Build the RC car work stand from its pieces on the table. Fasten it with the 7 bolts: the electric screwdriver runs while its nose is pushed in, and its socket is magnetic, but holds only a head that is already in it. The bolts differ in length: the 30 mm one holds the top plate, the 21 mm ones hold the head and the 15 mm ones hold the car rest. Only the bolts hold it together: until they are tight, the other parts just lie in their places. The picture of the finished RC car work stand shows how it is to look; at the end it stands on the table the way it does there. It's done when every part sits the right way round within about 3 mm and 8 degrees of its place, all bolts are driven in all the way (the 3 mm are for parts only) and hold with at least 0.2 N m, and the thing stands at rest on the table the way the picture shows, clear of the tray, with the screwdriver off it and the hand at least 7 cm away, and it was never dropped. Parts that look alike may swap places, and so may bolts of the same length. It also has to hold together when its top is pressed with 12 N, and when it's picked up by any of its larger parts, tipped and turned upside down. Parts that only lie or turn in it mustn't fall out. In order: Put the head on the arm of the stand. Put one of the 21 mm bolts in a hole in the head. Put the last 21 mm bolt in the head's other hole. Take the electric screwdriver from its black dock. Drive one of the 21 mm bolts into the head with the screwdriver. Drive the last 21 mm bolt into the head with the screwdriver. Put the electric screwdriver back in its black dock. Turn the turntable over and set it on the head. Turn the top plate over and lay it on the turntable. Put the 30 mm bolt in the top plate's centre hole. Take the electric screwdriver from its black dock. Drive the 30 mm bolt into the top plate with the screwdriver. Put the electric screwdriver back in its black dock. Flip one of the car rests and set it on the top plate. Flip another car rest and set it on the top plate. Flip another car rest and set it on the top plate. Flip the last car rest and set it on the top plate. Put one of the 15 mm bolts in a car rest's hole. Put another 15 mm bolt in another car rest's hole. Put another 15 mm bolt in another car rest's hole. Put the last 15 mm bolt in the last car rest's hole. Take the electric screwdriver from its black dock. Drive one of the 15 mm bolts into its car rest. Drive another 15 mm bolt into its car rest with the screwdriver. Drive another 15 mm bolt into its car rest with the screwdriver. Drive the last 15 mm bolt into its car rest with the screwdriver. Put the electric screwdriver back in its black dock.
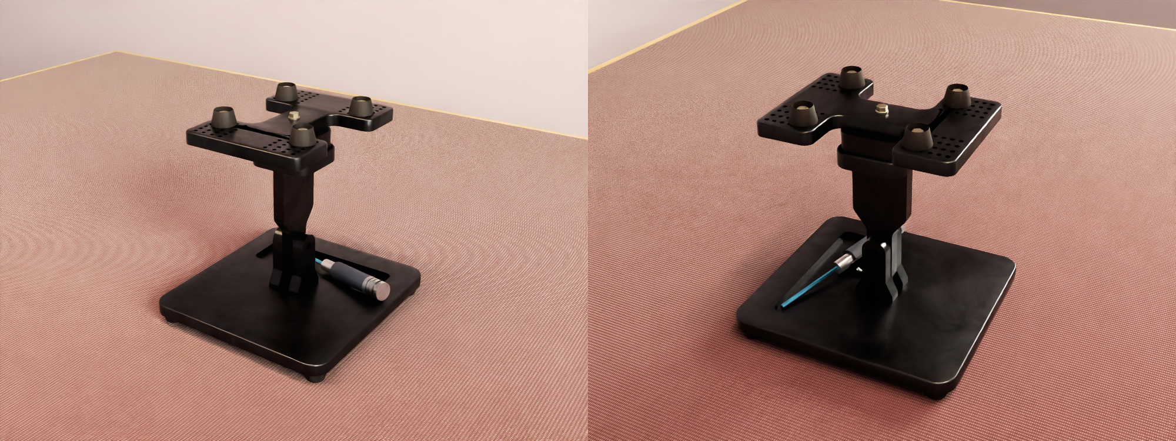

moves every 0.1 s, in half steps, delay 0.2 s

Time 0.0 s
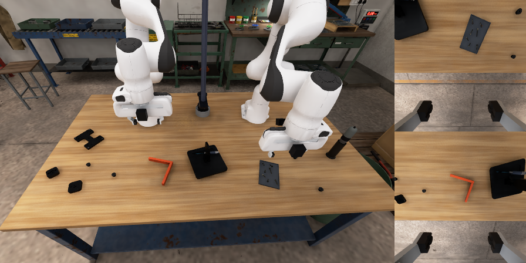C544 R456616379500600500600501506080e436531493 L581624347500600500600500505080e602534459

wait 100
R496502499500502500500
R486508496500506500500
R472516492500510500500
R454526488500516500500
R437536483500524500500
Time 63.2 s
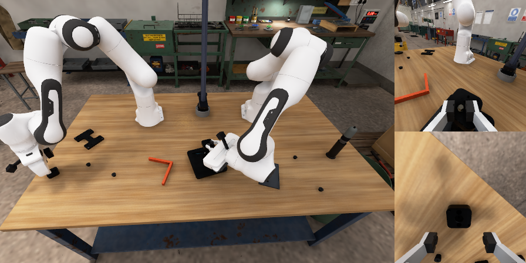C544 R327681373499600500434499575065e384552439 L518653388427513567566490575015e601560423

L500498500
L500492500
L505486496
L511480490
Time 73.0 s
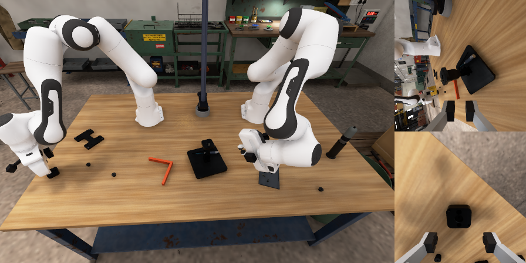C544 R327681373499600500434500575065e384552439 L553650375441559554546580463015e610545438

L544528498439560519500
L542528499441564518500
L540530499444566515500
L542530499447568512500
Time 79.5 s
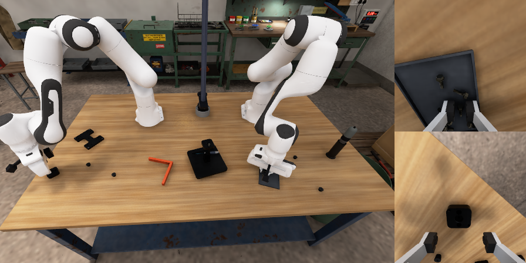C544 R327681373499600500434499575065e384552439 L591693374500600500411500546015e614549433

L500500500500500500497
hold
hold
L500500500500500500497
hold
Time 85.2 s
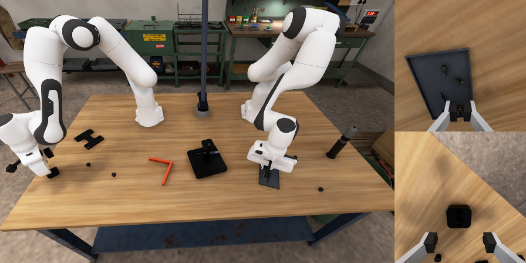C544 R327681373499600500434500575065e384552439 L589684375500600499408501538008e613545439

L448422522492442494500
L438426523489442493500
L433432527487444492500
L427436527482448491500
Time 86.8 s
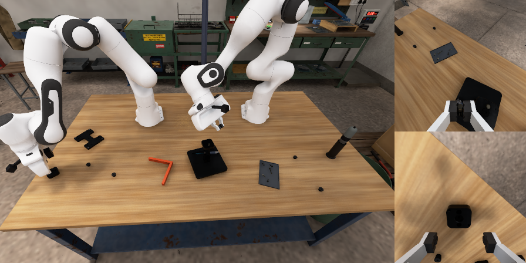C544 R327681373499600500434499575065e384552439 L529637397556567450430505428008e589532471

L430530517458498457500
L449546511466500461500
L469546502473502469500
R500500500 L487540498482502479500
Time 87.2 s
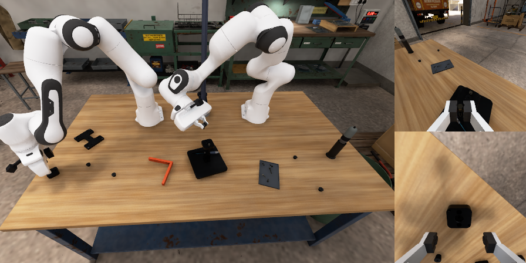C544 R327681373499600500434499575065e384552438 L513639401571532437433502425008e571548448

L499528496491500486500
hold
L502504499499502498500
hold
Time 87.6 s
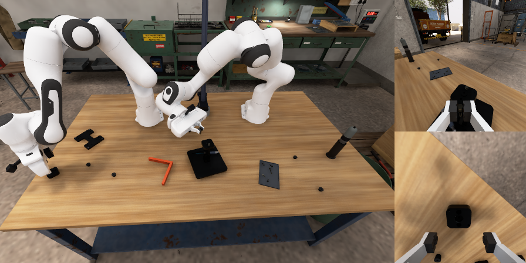C544 R327681373499600500434499575065e384552439 L510646401574515435433502425008e558561444

R500500500 L500502500
hold
hold
hold
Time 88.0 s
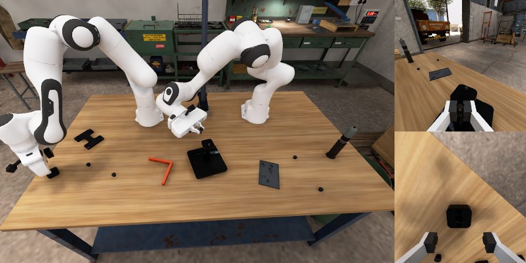C544 R327681373499600500434499575065e384552439 L510646401574514434433502426008e558561444

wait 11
L503500497
L509502490
L518504484
L528506476
L529510473
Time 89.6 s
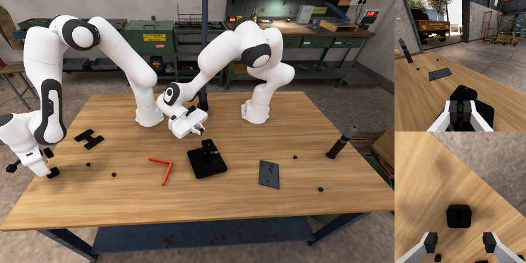C544 R327681373499600500434499575065e384552439 L511647400574515434433503426008e558561443

L526512477
L516512486
L508508493
L499506498
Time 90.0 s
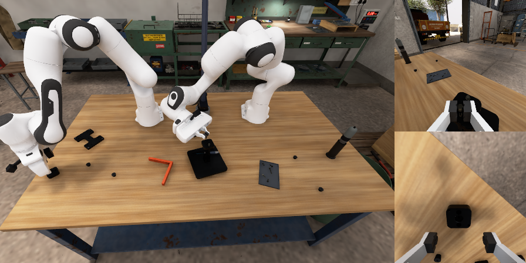C544 R327681373499600500434500575065e384552439 L517649395574514434433503426008e561559442

hold
hold
L500500500
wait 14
L500502500501500497500
hold
L500504500
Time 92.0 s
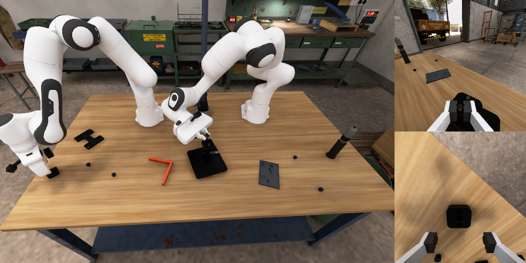C544 R327681373499600500434499575065e384552439 L517650394574514434433503426008e561560441

hold
L500504500
hold
hold
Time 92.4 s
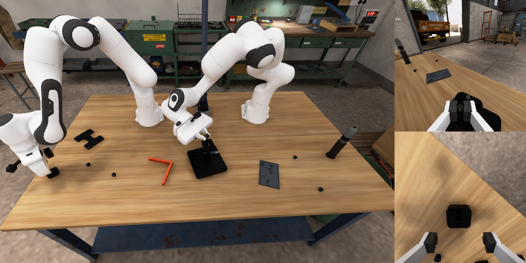C544 R327681373499600500434499575065e384552439 L517650394574514434433504426008e561560441

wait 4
L500502500
L500504500
hold
hold
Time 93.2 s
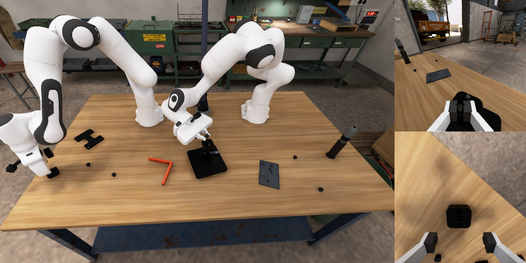C544 R327681373499600500434499575065e384552439 L517651394574514434433504426008e561561441

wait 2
Le489490523
hold
L501502502
L502506499
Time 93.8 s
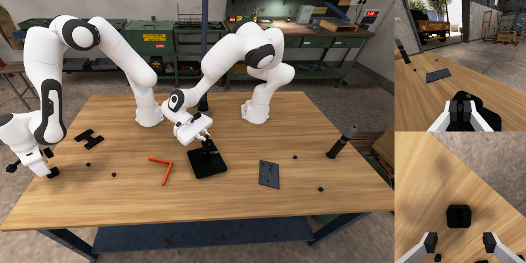C544 R327681373499600500434499575065e384552439 L517651394574514434433504426008e560560442

L500504500
L500502500
L500502500
L500502500
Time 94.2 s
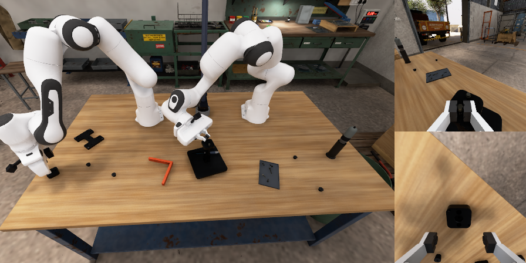C544 R327681373499600500434500575065e384552439 L517652394574514434433504426008e559560444

hold
hold
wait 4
Le488492521
hold
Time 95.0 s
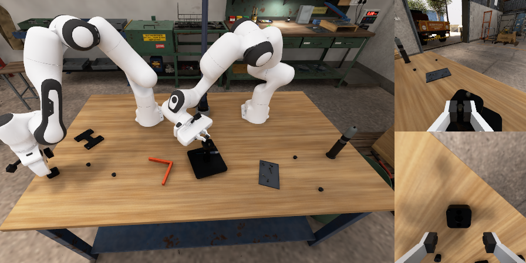C544 R327681373499600500434499575065e384552439 L517652394574514434433504426008e559560443

L498500501
hold
hold
hold
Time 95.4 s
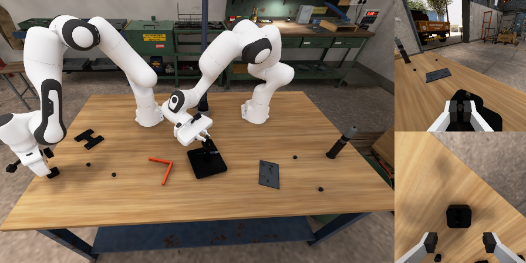C544 R327681373499600500434500575065e384552439 L517652394574514434433504426008e557559446

hold
hold
L500498500
L500494500
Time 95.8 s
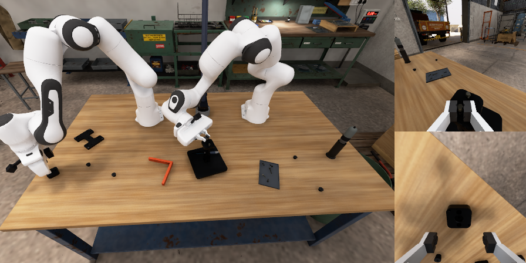C544 R327681373499600500434499575065e384552439 L517652394574514434433504426008e557559446

L500488500
L500480500
L497476503
L489480510
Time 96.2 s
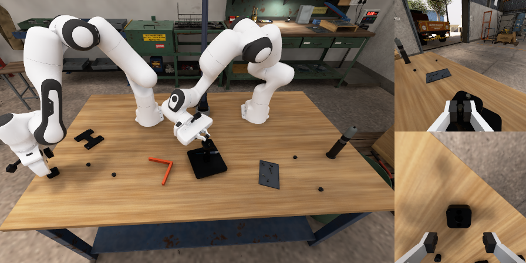C544 R327681373499600500434499575065e384552439 L517651394574514434433504426008e558558446

L481486519
L474492523
L473496526
L478496522
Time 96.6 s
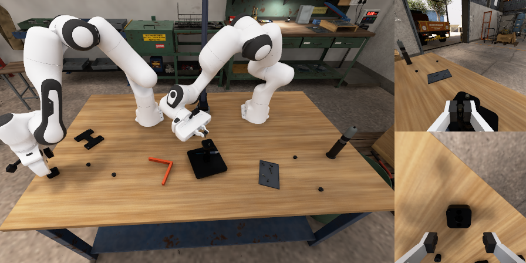C544 R327681373499600500434499575065e384552439 L515647397574514434433504426008e558557448

L485496513
hold
hold
L500500500
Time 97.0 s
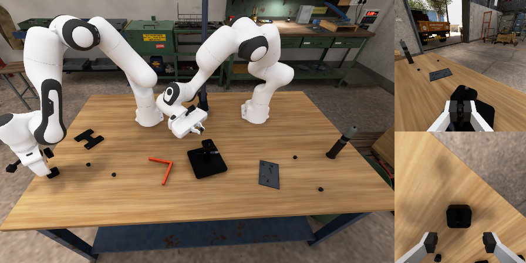C544 R327681373499600500434499575065e384552439 L510646401574514434433504426008e556558450

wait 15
L503500497
L508502493
L516504484
L526508477
L529510473
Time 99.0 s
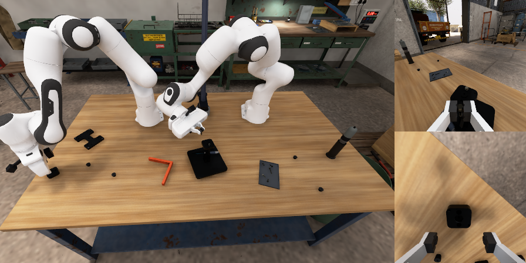C544 R327681373499600500434499575065e384552439 L511646400574514434433504426008e556558450

L526512477
L516512484
L506510494
L501506497
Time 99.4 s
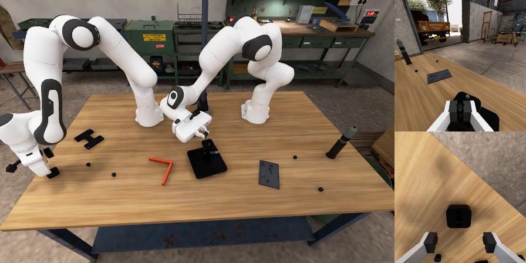C544 R327681373499600500434499575065e384552439 L516648395574514434433504426008e558557448

hold
L500500500
hold
hold
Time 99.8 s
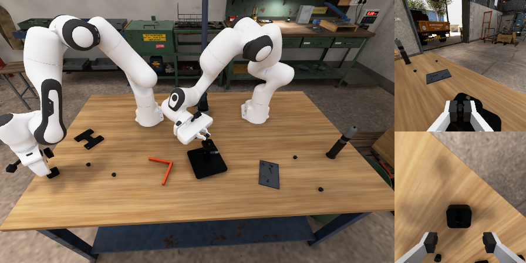C544 R327681373499600500434499575065e384552439 L517650394574514434433504426008e558558447

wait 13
L500502500
L500504500499500503500
hold
L500502500
L500504500
hold
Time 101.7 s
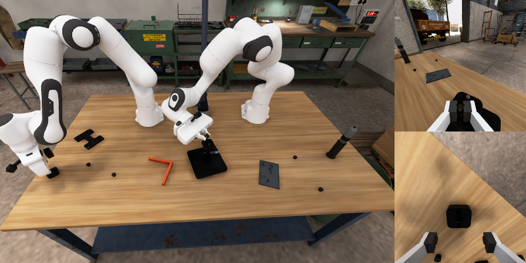C544 R327681373499600500434499575065e384552439 L517650394574514434433503426008e558558447

hold
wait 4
L500502500
hold
L500502500
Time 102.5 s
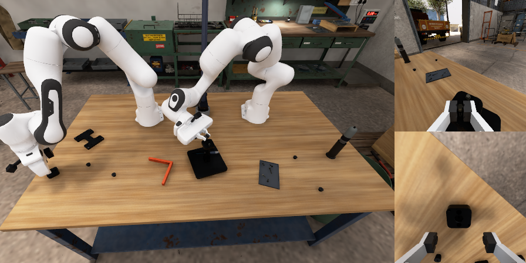C544 R327681373499600500434499575065e384552439 L517651394574514434433502426008e558558447

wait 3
Le492496513
L500502500
L498502501
L500504500
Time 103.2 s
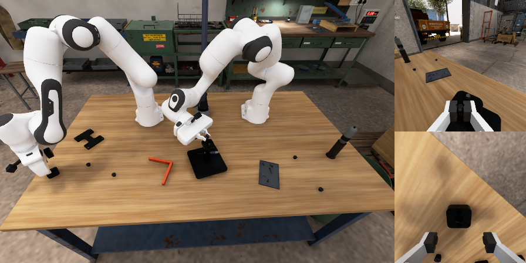C544 R327681373499600500434499575065e384552439 L517651394574514434433503426008e557558448

L500504500
L500504500
hold
L500502500
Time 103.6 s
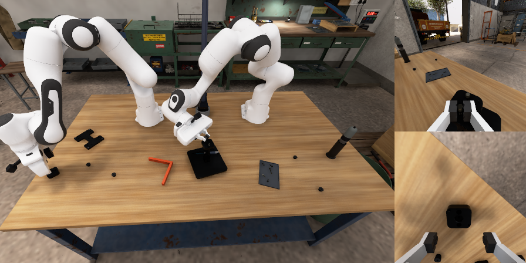C544 R327681373499600500434499575065e384552439 L517652394574514434433502426008e557558448

L500502500
L500504500
L500502500
hold
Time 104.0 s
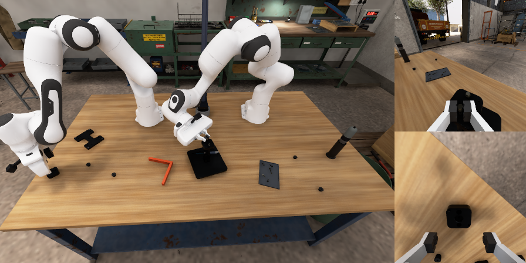C544 R327681373499600500434499575065e384552439 L517653394574514434433502426008e557558448

hold
hold
L500500500500500500507e494496513
hold
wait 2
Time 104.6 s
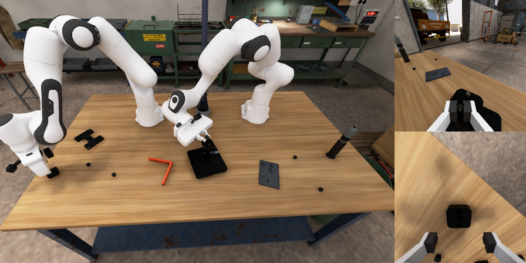C544 R327681373499600500434499575065e384552439 L517653394574514434433503426008e556558449

hold
L500496500
L498490501
L496484506
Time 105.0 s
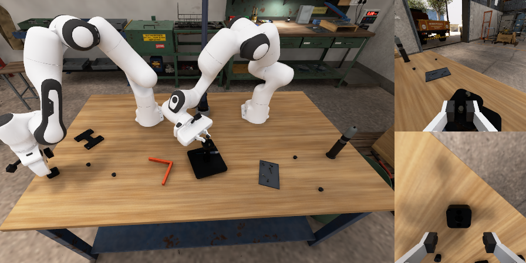C544 R327681373499600500434499575065e384552439 L517653394574514434433503426015e556558450

L489478512
L479478520
L470484525
L470490525
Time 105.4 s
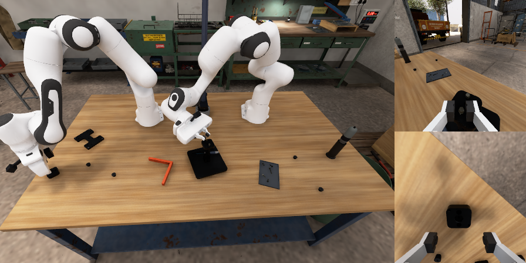C544 R327681373499600500434499575065e384552439 L516650395574514434433502426015e556557451

L479492520
L489494510
hold
hold
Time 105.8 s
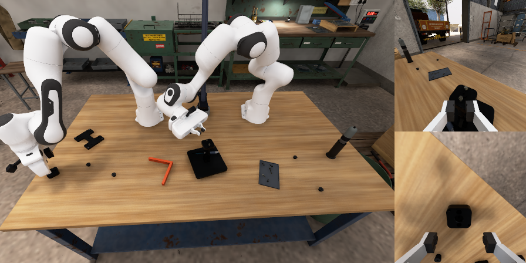C544 R327681373499600500434499575065e384552439 L511647400574515434433502426015e554557453

hold
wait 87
L506494504503500501500
L513484506503500503505
L530474509508500510500
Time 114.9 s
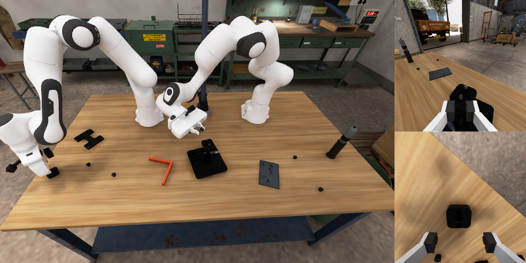C544 R327681373499600500434499575065e384552439 L510647401574515434433503426015e554557453

L551468508514498516500
L573466505520498523500
L588470504525498530504
L597476501526498533500
